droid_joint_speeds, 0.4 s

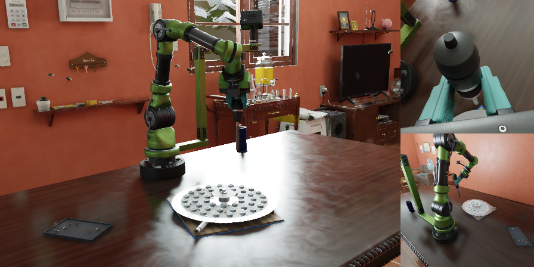R joints -5 7 -2 102 -9 119 9, 279 127 1037, -41 49 -77, 77 64 0, 37. Camera 1256 -786 1228, -77 60 -21, 62 79 -3

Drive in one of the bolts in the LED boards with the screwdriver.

[0.40, 0.25, -0.28, -0.18, 0.01, 0.09, -0.29, 1.00]
